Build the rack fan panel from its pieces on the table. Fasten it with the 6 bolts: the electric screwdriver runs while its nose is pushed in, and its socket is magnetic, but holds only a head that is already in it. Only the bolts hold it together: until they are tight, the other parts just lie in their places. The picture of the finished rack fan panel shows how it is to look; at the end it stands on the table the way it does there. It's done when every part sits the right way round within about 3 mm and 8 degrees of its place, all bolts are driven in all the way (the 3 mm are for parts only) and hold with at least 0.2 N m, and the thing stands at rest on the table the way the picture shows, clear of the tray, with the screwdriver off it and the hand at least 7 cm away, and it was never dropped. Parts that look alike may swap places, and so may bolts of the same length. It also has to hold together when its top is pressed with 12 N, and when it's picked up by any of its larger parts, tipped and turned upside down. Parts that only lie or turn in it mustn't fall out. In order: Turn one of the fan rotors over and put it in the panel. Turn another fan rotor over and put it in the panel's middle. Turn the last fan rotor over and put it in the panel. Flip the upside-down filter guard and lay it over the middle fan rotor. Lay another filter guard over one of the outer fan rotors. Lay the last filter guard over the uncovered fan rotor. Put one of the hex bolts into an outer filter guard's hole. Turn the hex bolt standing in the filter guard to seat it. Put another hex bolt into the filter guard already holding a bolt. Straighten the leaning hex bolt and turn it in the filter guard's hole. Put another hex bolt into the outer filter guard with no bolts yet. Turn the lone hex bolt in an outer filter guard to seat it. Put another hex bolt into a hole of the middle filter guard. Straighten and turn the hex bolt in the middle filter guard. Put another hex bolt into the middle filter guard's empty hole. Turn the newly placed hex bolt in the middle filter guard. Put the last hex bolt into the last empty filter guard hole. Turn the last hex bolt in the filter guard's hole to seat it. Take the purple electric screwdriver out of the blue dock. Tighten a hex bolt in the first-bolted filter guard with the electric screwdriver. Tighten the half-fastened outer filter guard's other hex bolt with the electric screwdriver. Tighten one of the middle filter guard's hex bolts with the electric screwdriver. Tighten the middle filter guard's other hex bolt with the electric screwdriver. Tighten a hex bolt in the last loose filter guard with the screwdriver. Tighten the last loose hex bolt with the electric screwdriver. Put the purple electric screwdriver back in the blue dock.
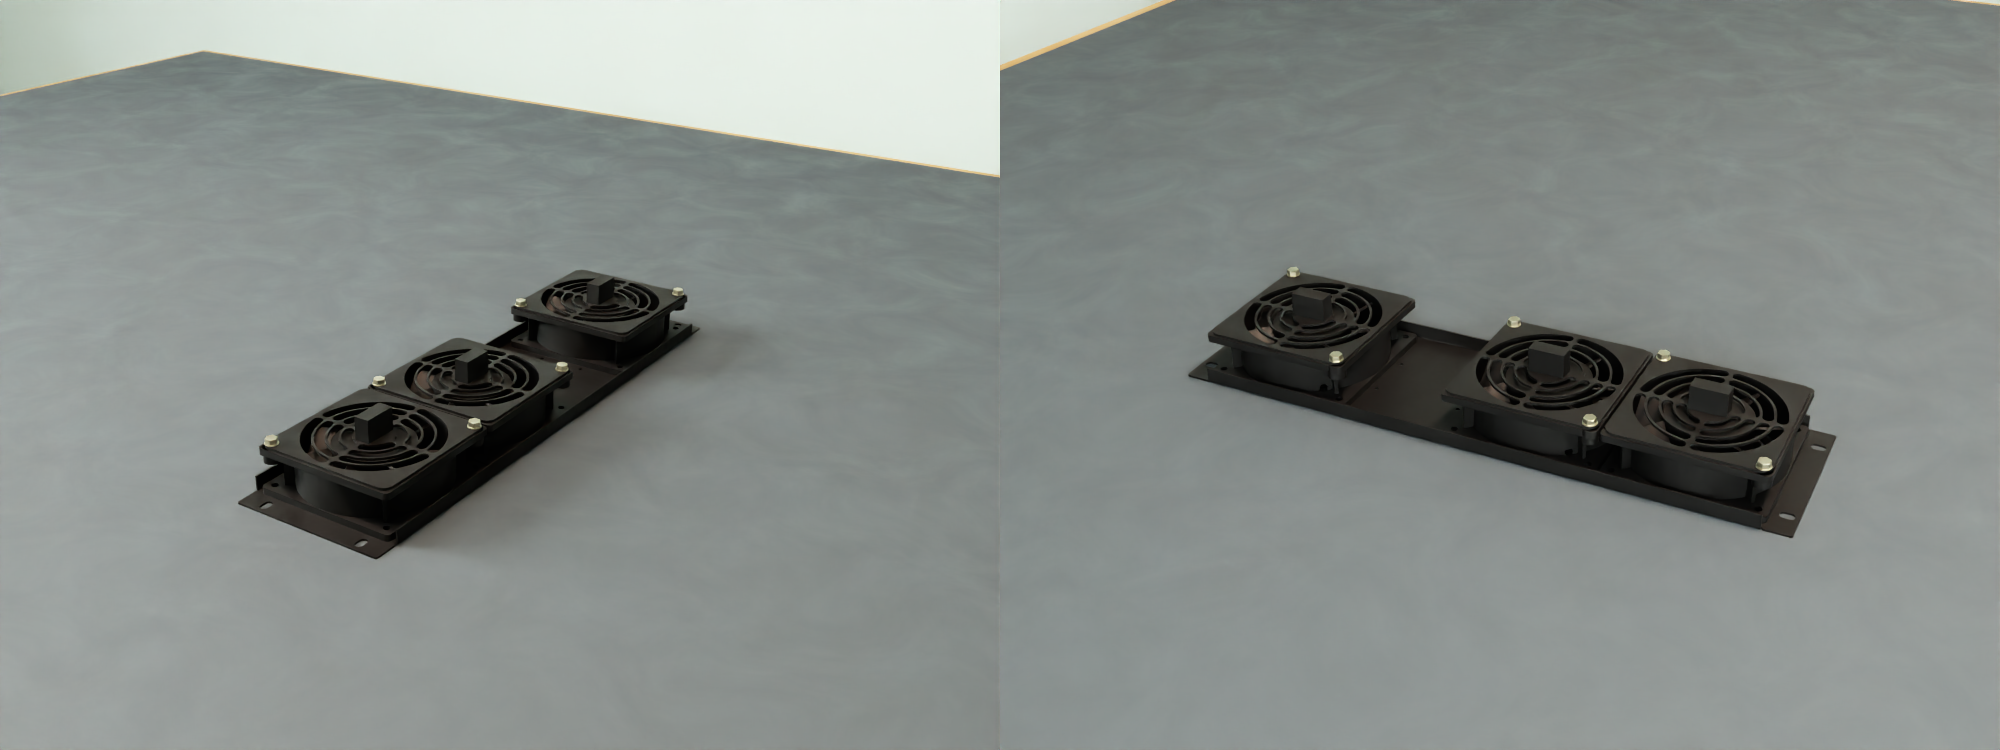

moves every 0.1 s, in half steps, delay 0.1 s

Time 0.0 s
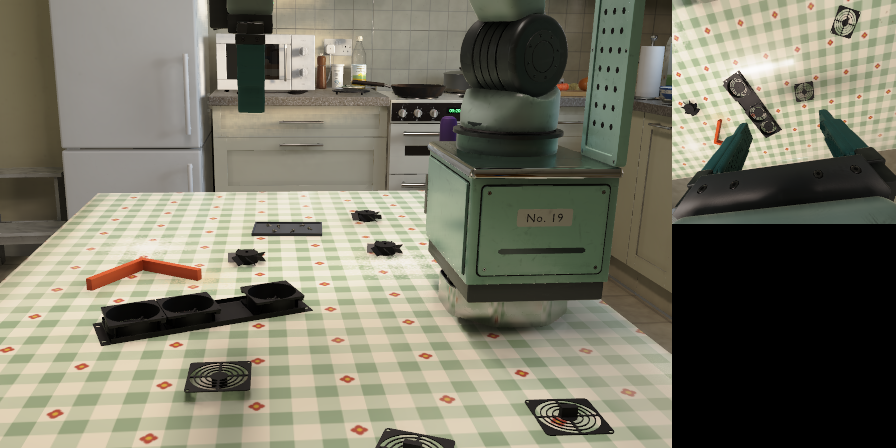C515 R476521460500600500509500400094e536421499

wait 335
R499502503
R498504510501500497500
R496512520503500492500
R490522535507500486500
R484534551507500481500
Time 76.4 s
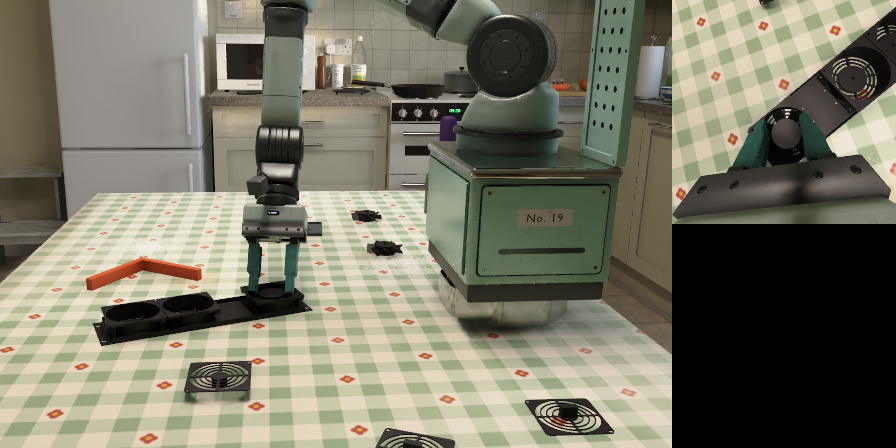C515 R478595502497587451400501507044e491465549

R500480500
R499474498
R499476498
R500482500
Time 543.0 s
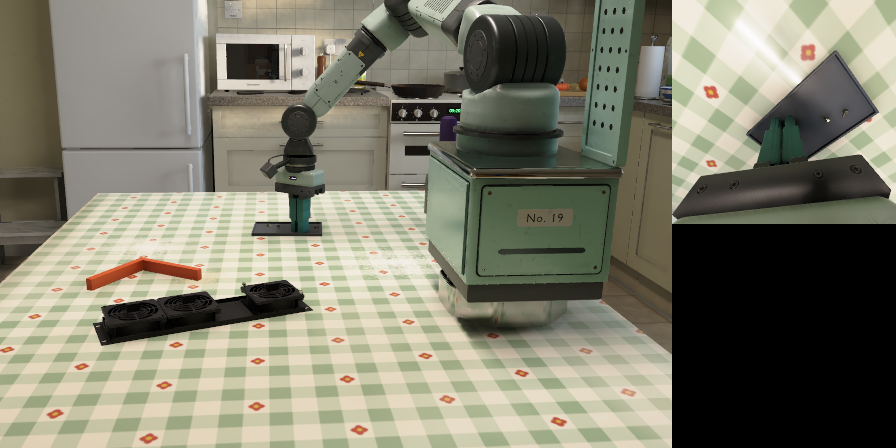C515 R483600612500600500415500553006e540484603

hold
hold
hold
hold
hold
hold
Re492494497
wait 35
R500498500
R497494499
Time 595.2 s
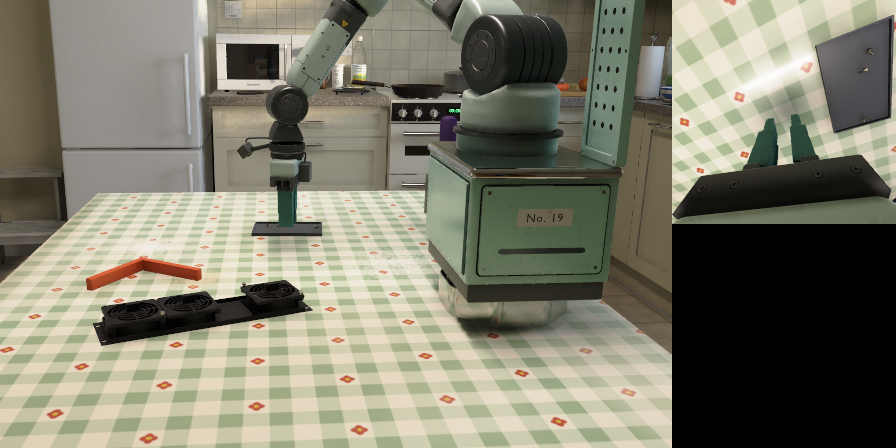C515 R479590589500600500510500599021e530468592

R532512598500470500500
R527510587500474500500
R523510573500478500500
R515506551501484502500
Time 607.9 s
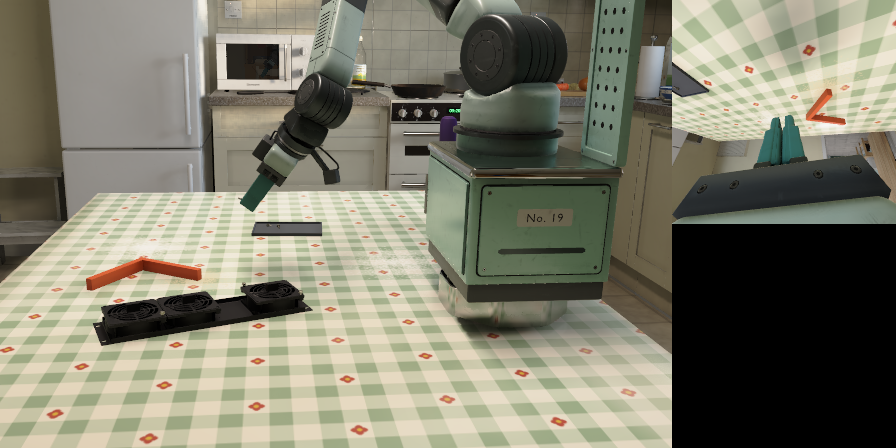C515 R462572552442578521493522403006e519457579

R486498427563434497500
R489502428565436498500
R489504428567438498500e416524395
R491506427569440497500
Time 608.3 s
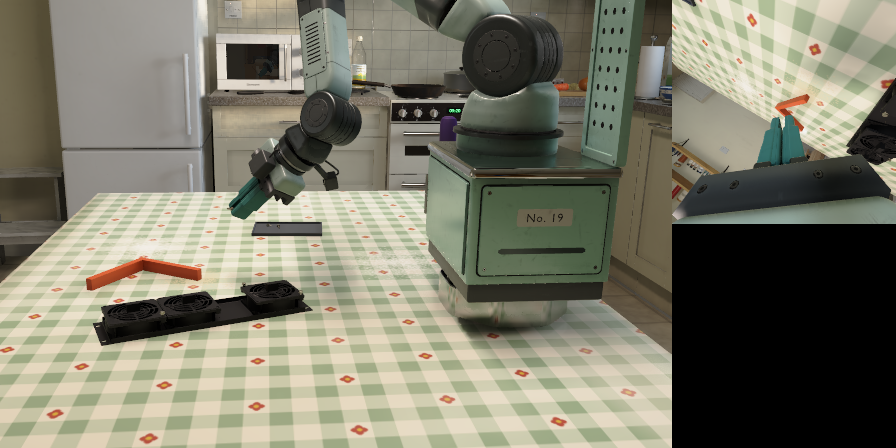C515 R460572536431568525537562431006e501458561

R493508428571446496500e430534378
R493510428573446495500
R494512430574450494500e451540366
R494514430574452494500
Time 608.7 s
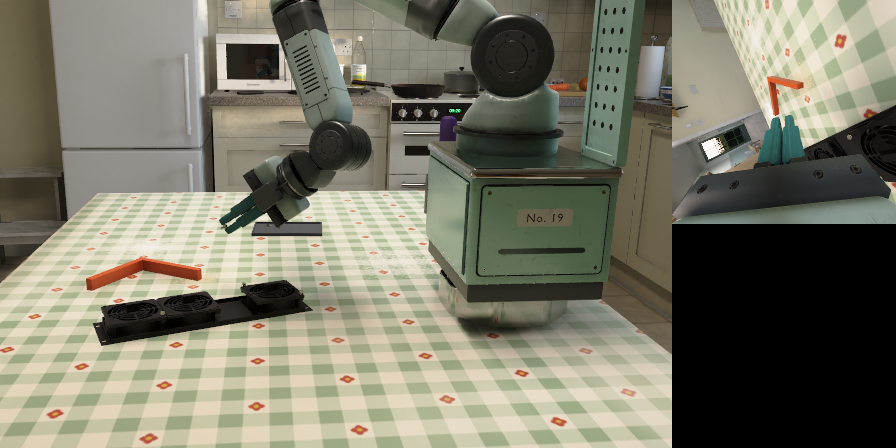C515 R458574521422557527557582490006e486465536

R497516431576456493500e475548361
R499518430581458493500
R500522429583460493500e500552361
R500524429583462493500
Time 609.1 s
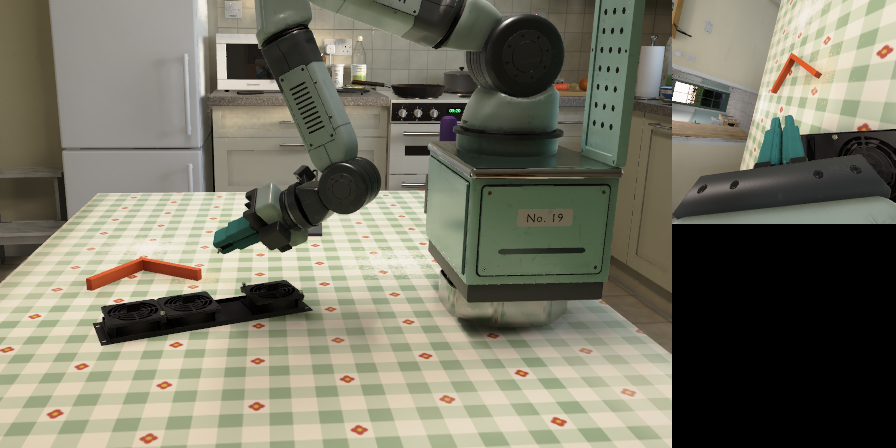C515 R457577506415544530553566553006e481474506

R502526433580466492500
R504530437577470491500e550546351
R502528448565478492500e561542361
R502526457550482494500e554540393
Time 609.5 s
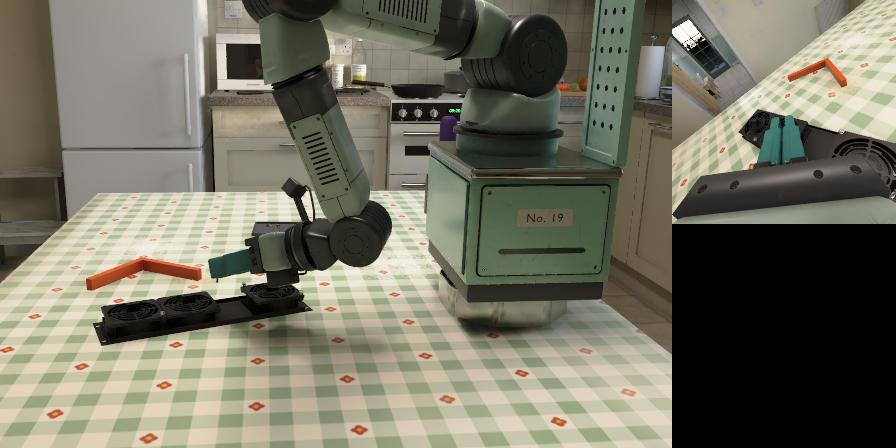C515 R458584491410530531537515592006e490487470

R502522475531490496500e537532437
R500516487516494497500e524522462
R500510496506498499500
hold
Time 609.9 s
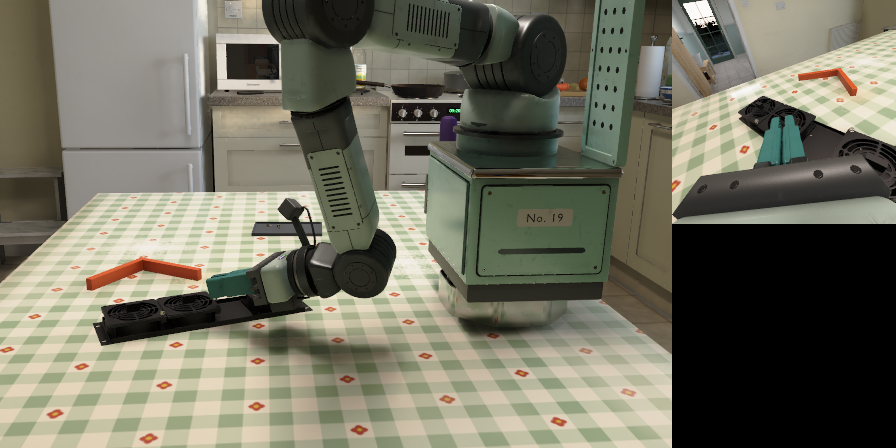C515 R458587487409527531532500595006e496492460

hold
hold
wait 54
R500502500
R500504500
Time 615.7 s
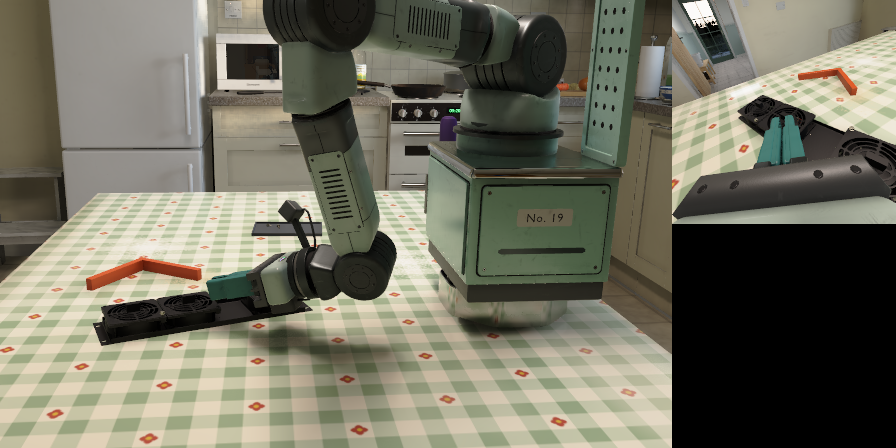C515 R458588487409527531532500595006e496492460

R500506500
R502508499
R502508499
R500506500
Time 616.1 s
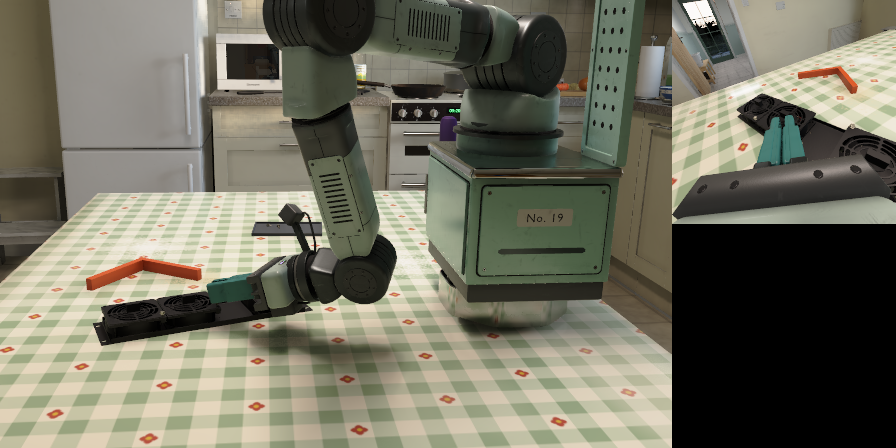C515 R458589487409527531532500595006e496494460

R500506500
R500506500
R500504500
R500504500
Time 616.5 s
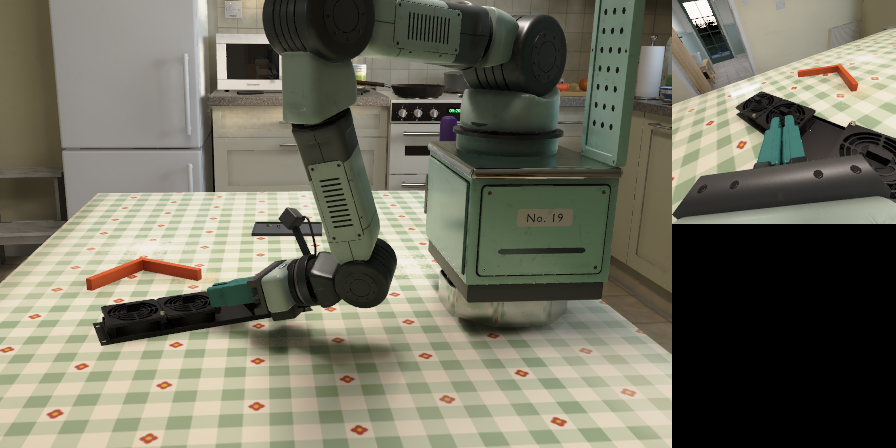C515 R458590487409527531532500595006e496495460

hold
hold
hold
hold
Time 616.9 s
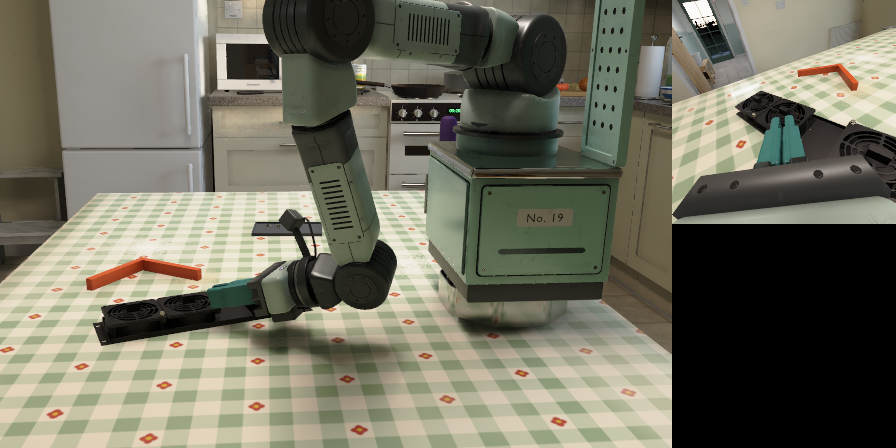C515 R458591487409527531532500595006e496496460

hold
hold
Re585506412
R499502498
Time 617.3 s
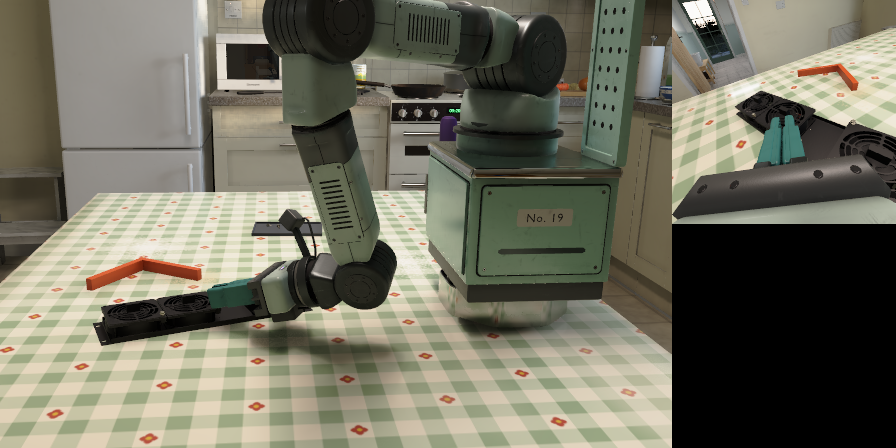C515 R458591488409527531532500595006e502496453

R499502498
hold
R498502501
hold
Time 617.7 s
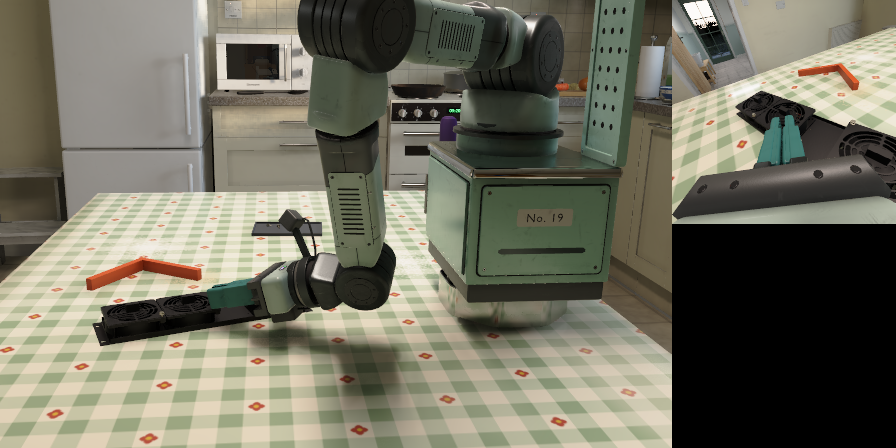C515 R458591487409527531532501595006e506496448

R500502500
R502502499
hold
R503502501
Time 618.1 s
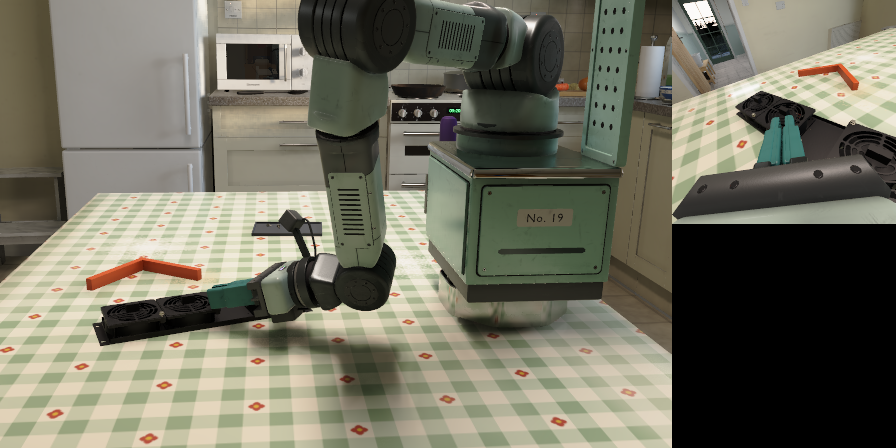C515 R458591487409526531532500595006e507497448

R502502504
hold
R499502503
hold
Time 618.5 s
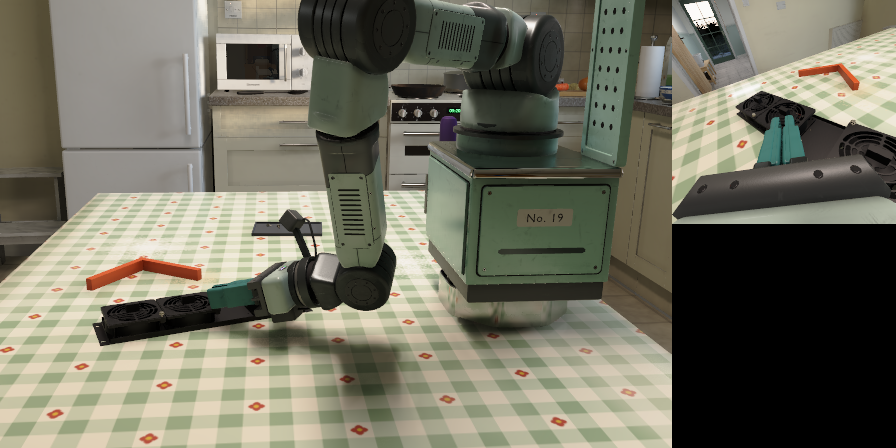C515 R458591487408526530532501595006e507497448

R501502502
hold
hold
hold
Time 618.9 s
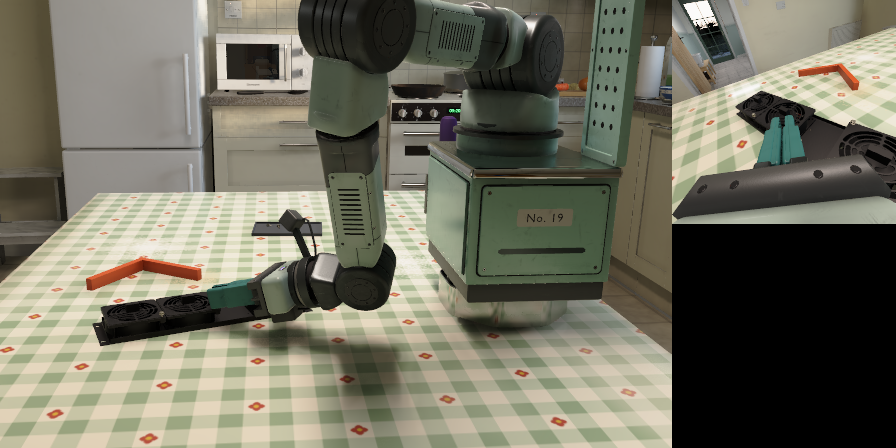C515 R458591487409526531532501595006e507496448

hold
hold
Re581522436
hold
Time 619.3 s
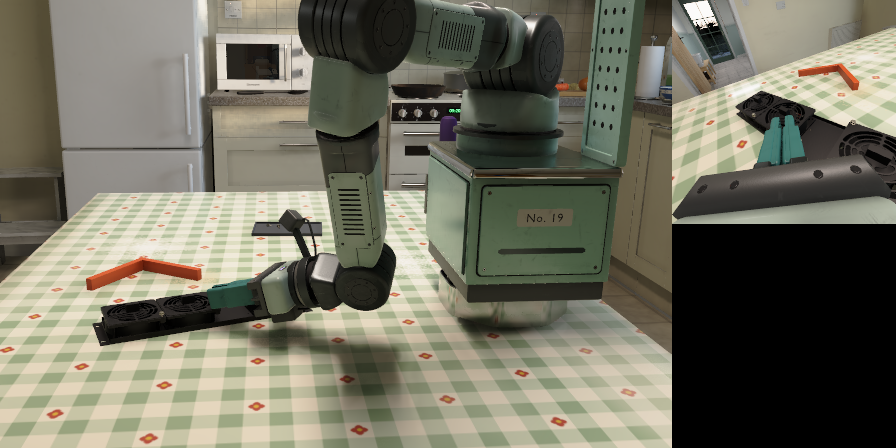C515 R458591487409526531532501595006e507496448

R501500497
R501498497
hold
R502498499500498500514
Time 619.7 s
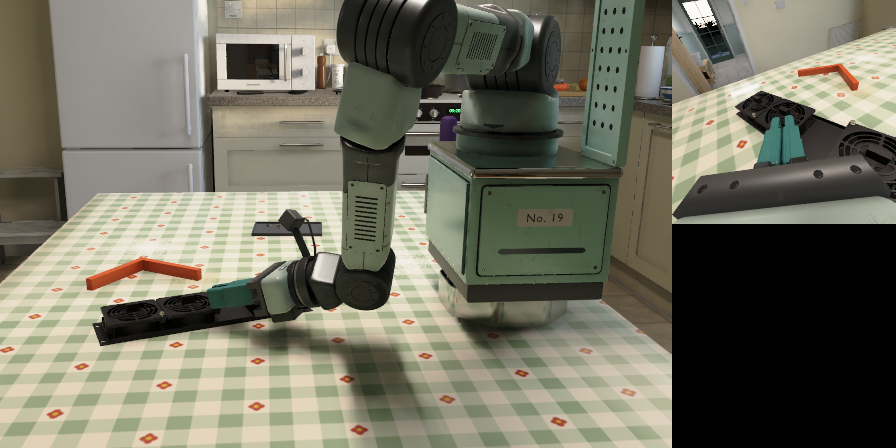C515 R458591487409527531532500595006e517499440

R500498500500500500505
hold
hold
hold
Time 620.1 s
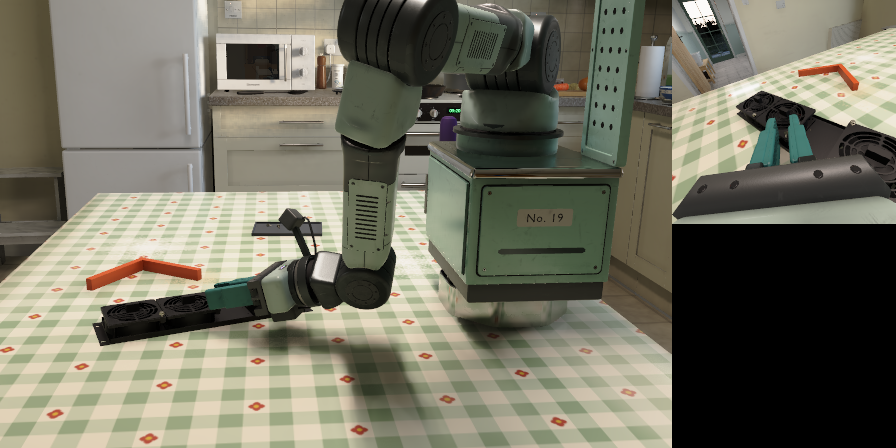C515 R458590487409527531532500595011e517498440

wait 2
R500496500
R500492500
R500488500
R500488500500500500515
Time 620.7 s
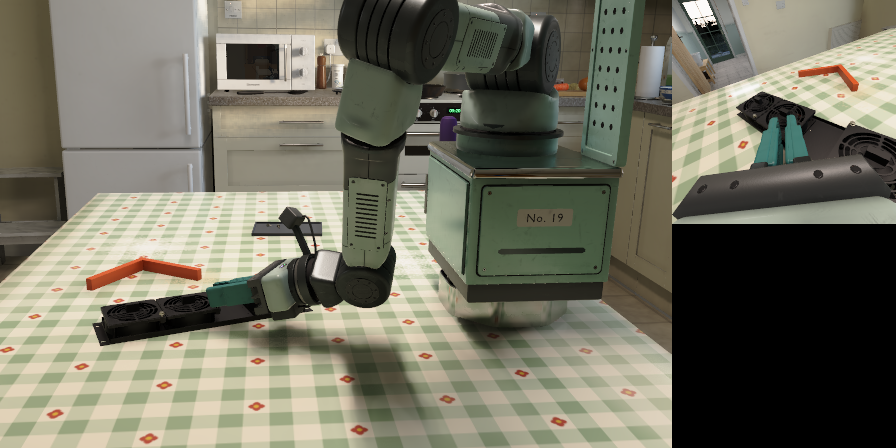C515 R458590487409527531532500595011e517498440

R500490500
R500492500
hold
R500498500
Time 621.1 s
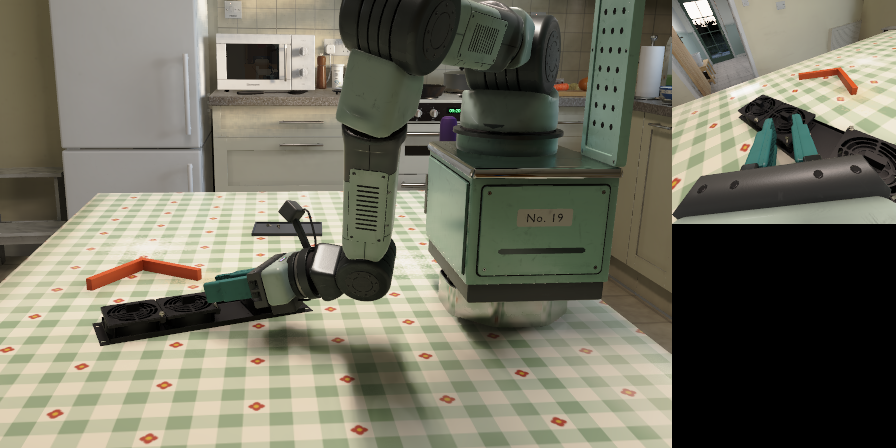C515 R458587487409527531532500595026e517495440

hold
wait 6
Re577530453
hold
hold
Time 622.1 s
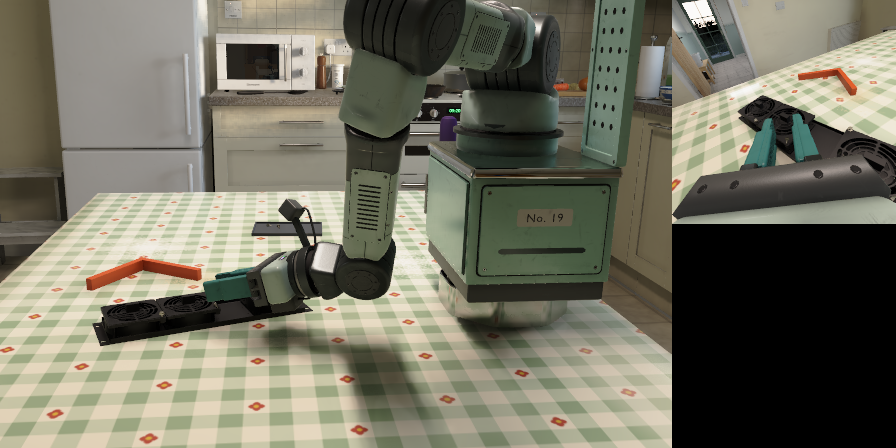C515 R458587487409527530531500595026e527499435

hold
hold
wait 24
R500500500497500499503
R500500500489502496500
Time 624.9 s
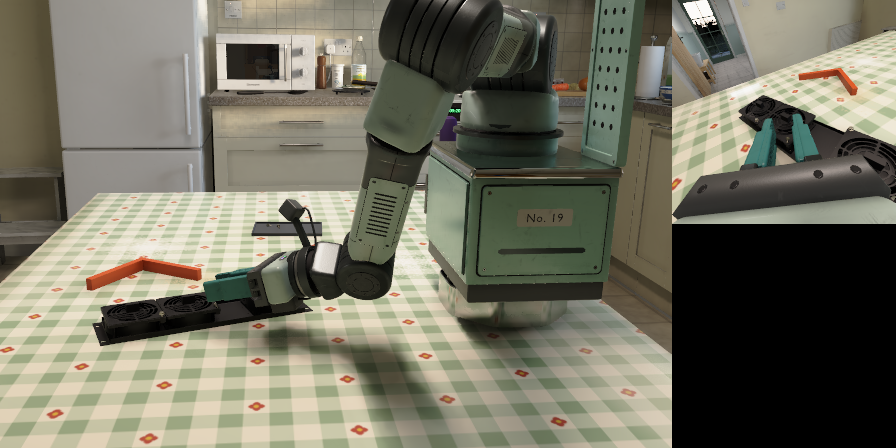C515 R458587487409527531532500595026e527499435

R502500499478506490500
R502498499464512479495
R500498500456514467500
R500500500461512454500
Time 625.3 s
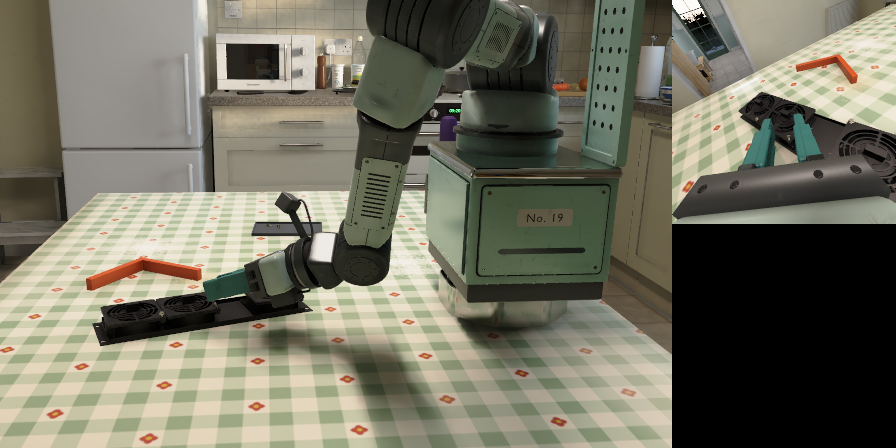C515 R458587487414542529539515591029e520484441

R502502499468508444500
R504502498474504439500e442386613
R504504500477500436500
R502508499479498435500
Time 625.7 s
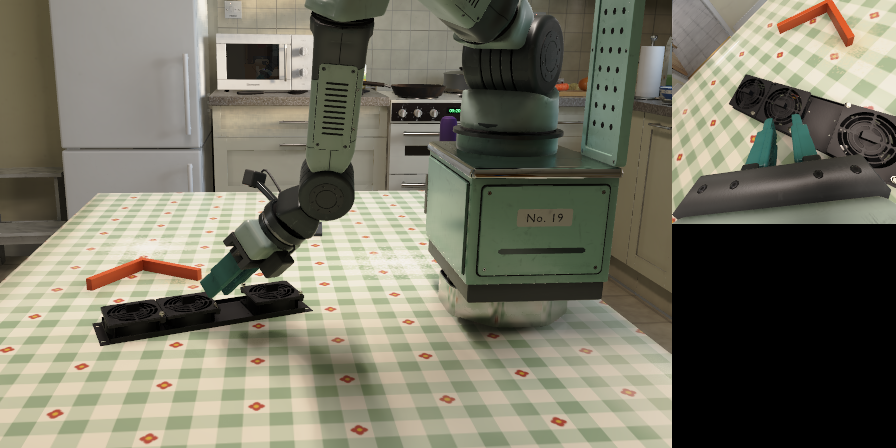C515 R459588487441578520550517585024e507461463

R502508499479500435500
R503510501478500438500
R503510501479500441500
R500508500483500455500
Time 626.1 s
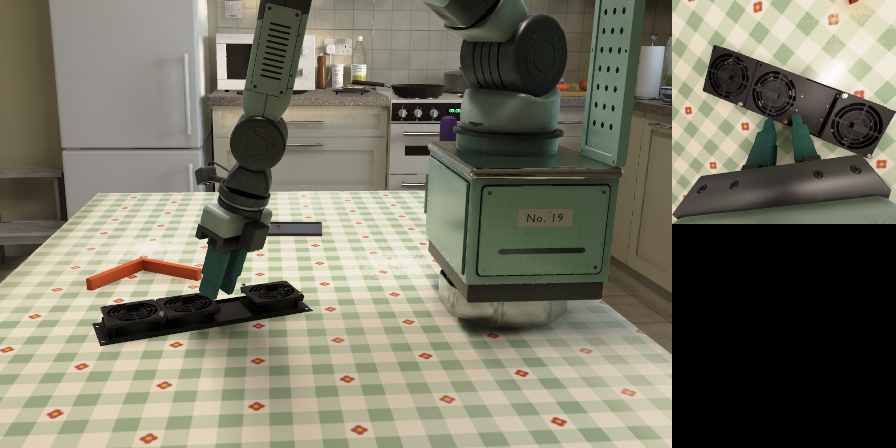C515 R459589487476597508555507583024e500455479

R501506497489498472500
hold
R502502499497500495500
hold
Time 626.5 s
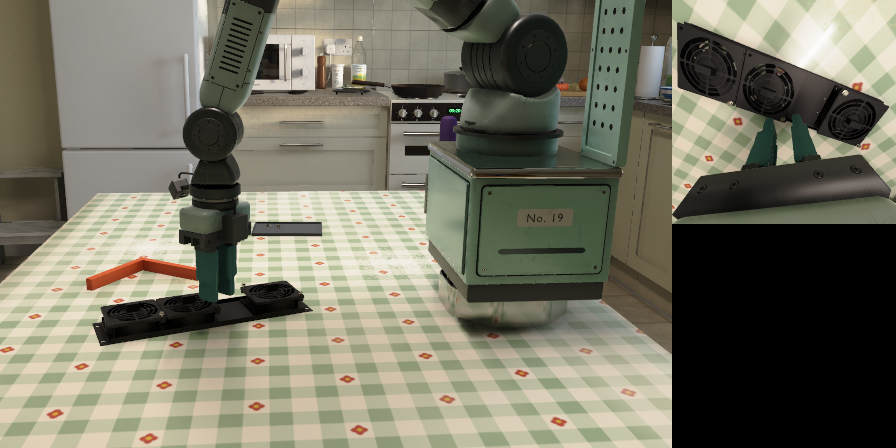C515 R460590487499600500555501583024e494457489

R498500501
hold
hold
hold
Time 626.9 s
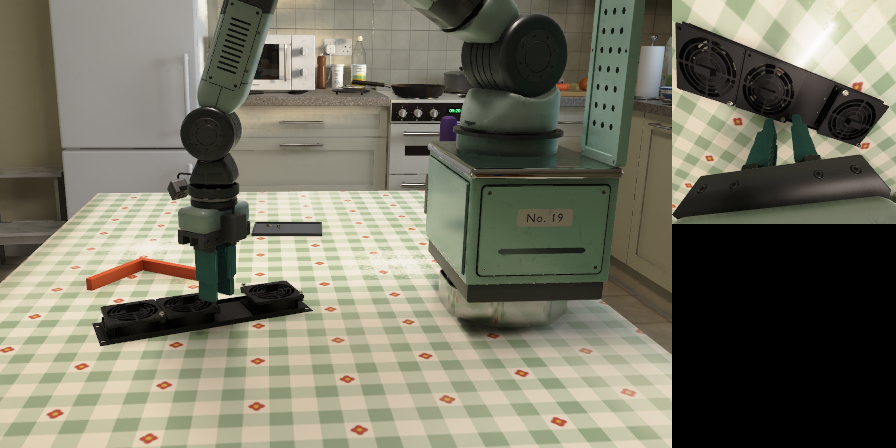C515 R460590487500600499556501583024e494457490

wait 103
R498498501
R495496503
R491494504500498500500
R487496506
R487498506500498500500
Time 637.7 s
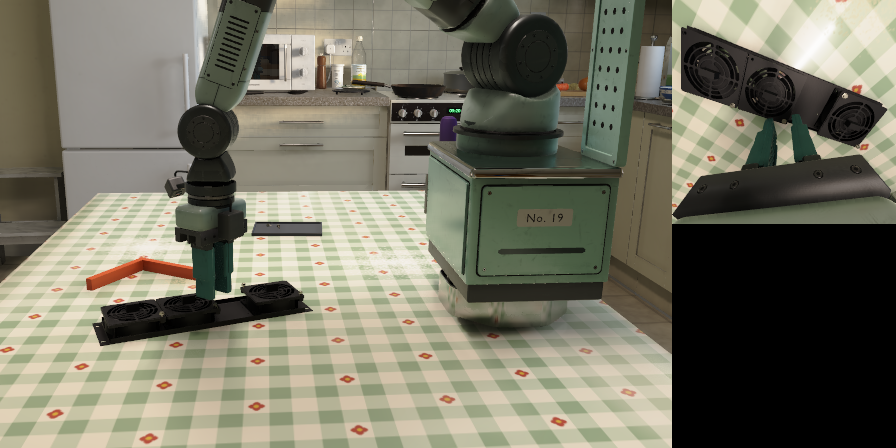C515 R458589487500600499555501584024e493457490

R489498505502498499500
hold
R498500501
hold
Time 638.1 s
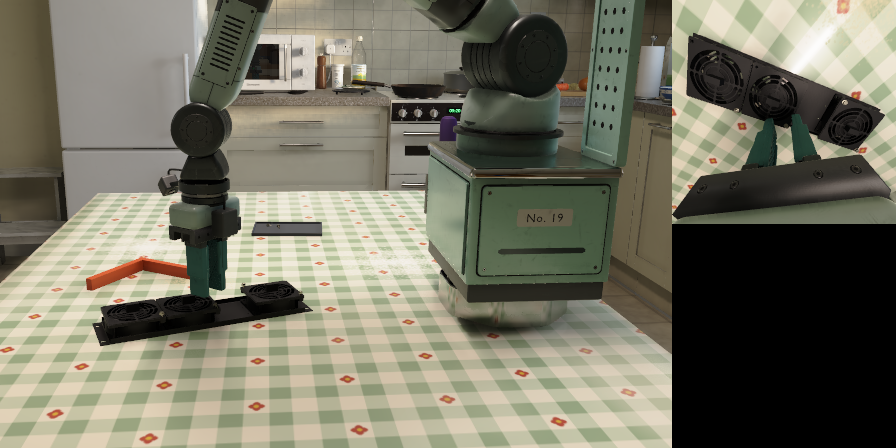C515 R456589488500600500554500584024e493458490

hold
Re495498522
hold
hold
hold
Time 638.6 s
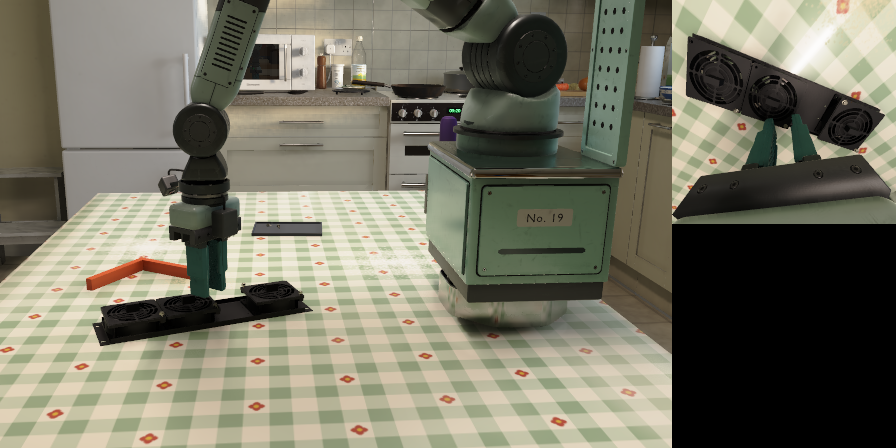C515 R456589488500600500554500584024e492457493

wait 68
R500502500500500500488
R501506502500504500500
R501512502500510500500
R501518502500516500500
R503522501500516500500
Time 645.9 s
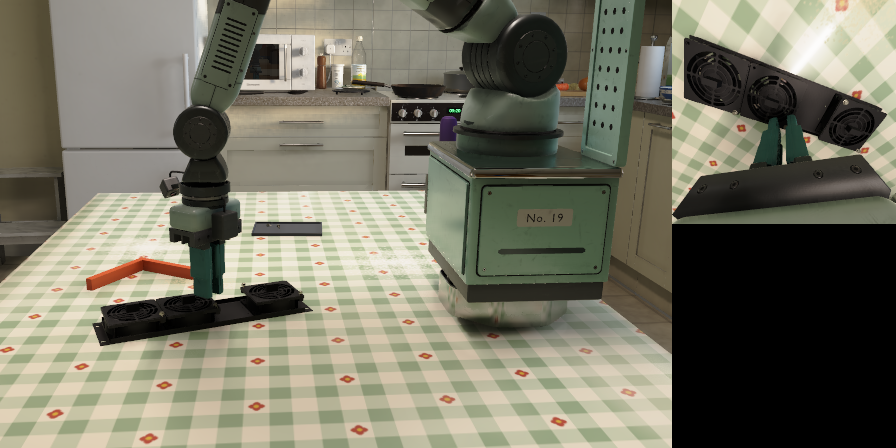C515 R456591488500600500558500581012e491459493

R501518502501510502500
R500512500
hold
R500502500500500500488
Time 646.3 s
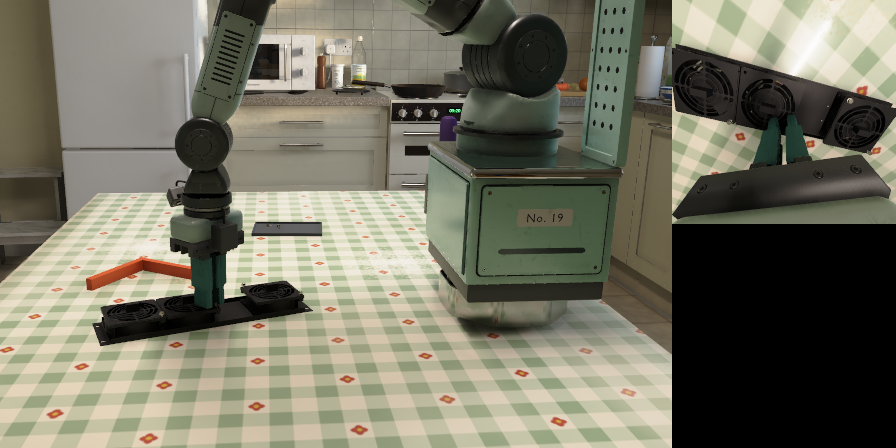C515 R457594489499600500563500578012e490461492

hold
hold
hold
hold
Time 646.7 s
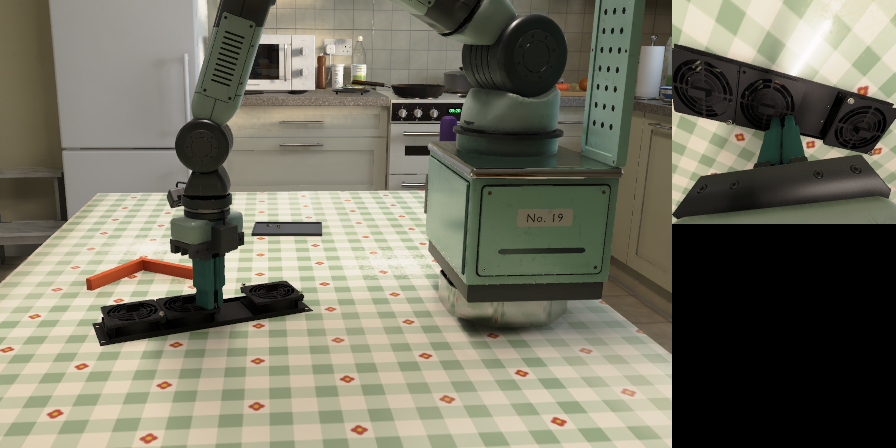C515 R457594489499600500563500578006e490461492

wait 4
Re489498543
hold
R500500500502500504500
R500498500506500508500
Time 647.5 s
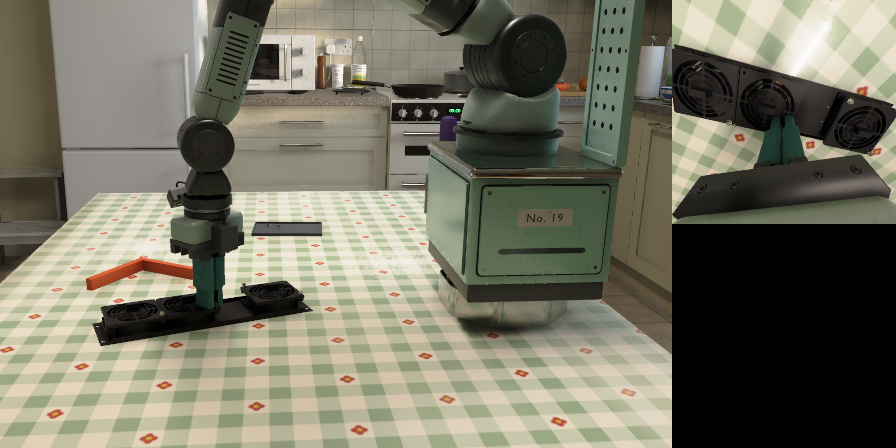C515 R457594489499600501563500578006e489461497

R500496500511500515500
R502496499516500519500
R502496499519500522500
R500494500520500524500
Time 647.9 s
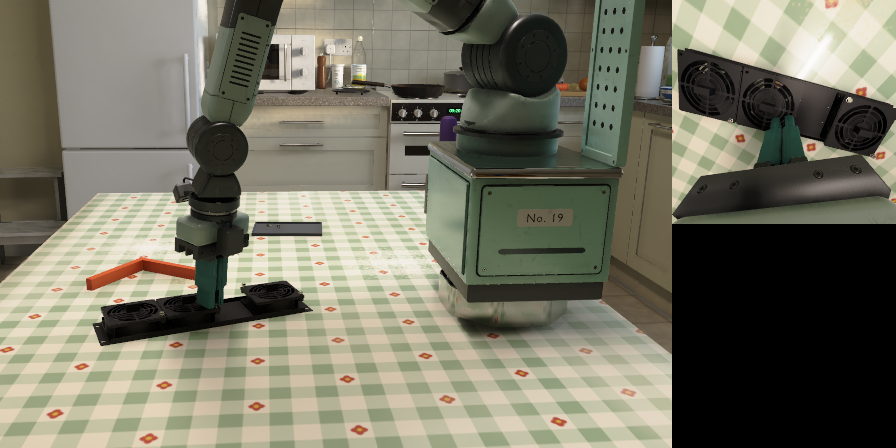C515 R457594489488599509563500578006e495460482

R499494498520500524500
R502496499520500524500
R502496499520500524500
R502496499520500524500
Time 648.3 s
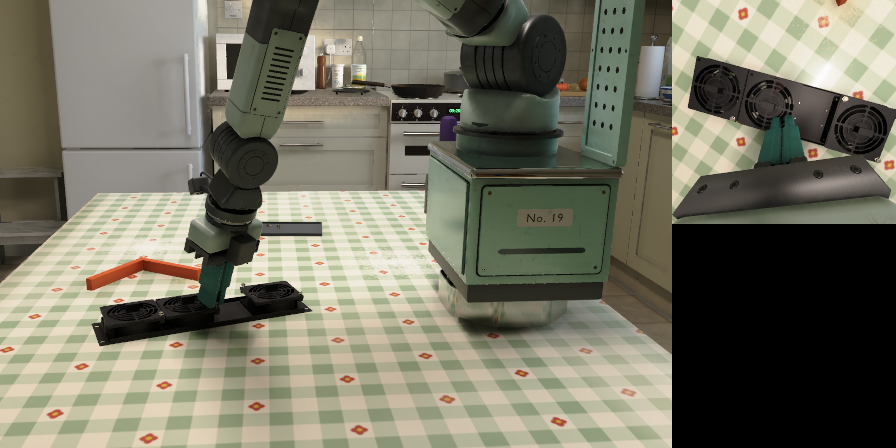C515 R457593488473594521563500578005e504463465

R501494497520500524500
R501494497519500522500
R502494499516500521500
R502494499516500519500
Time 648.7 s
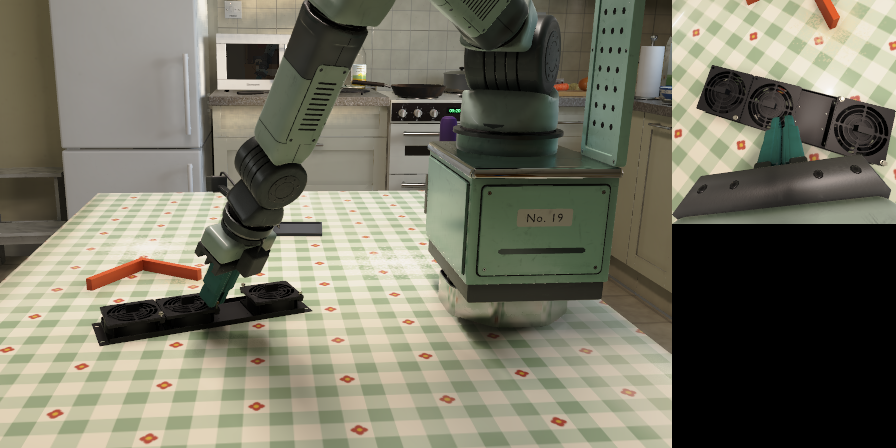C515 R457592488457583535563500578005e523476442

R502494499511500515500
R500494500
hold
hold
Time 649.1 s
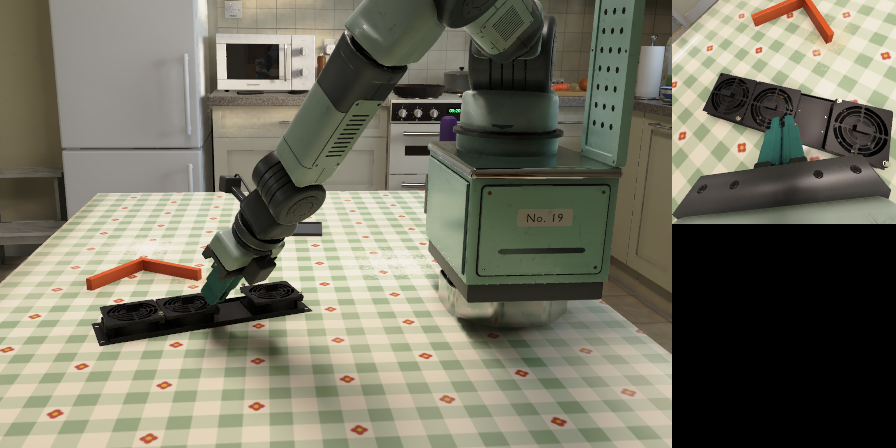C515 R457590488450577540563501578005e530482437

hold
hold
hold
hold
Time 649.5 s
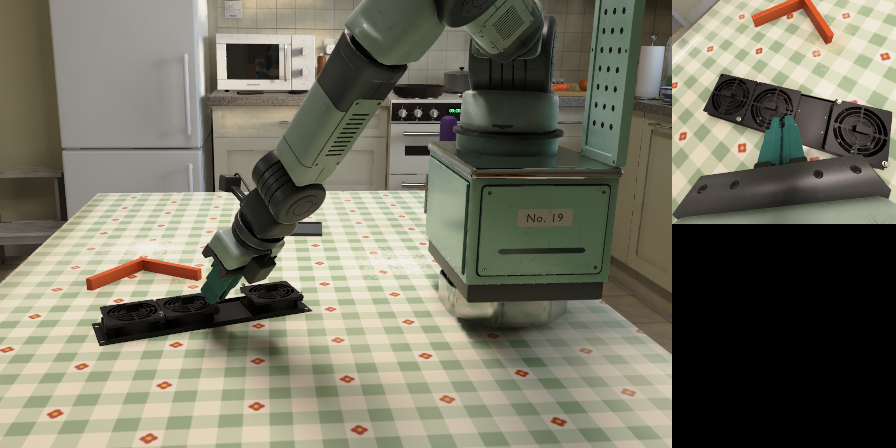C515 R458590488450577540563501578005e530482437

hold
hold
hold
hold
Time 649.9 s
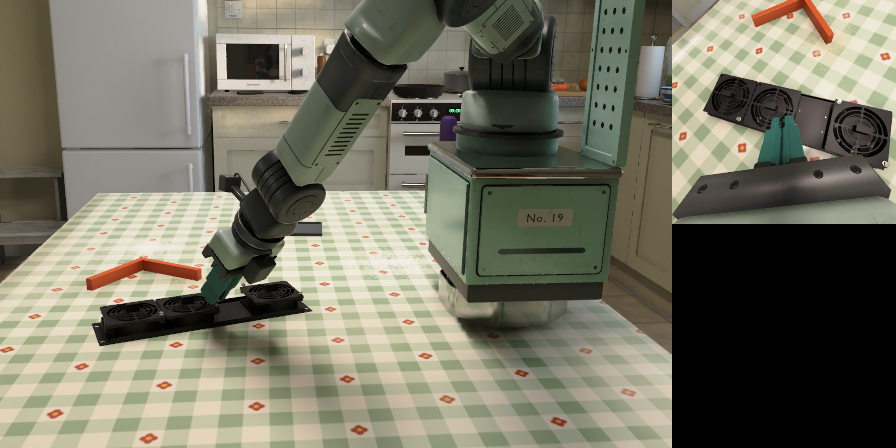C515 R457590488450577540563501578005e530482437

hold
hold
hold
hold
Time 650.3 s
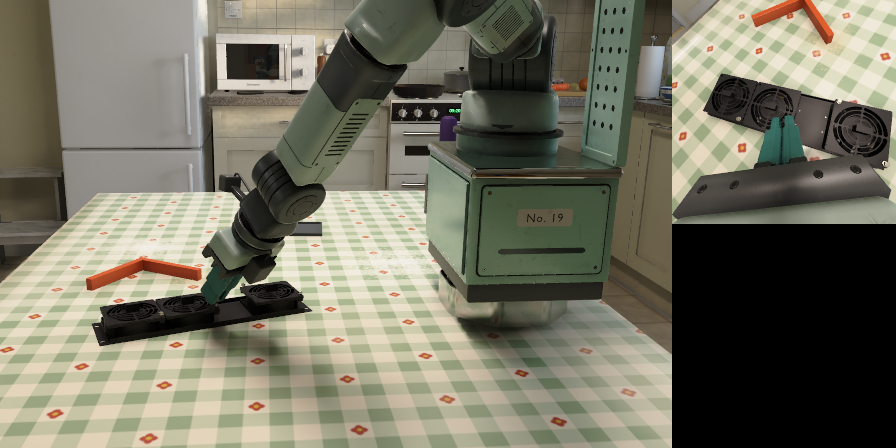C515 R457590488450577540563501578005e530482437

hold
hold
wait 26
R499500498
hold
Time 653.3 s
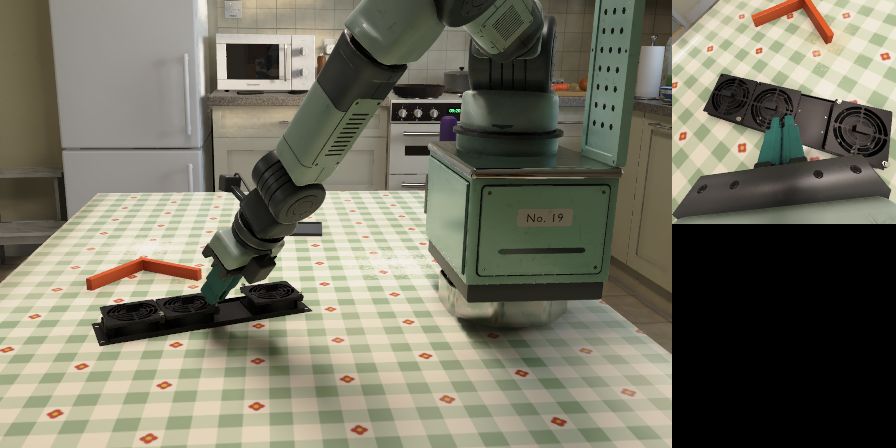C515 R457590488450577540563501578005e530482437

hold
R500502500
R500504500
R498506501
R498506501
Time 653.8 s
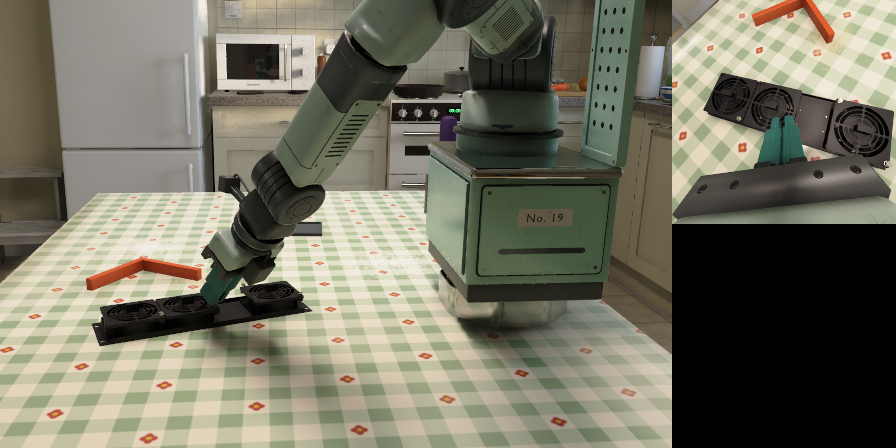C515 R457591488450577540563501578005e530482437

R499506503
hold
R500500500
hold
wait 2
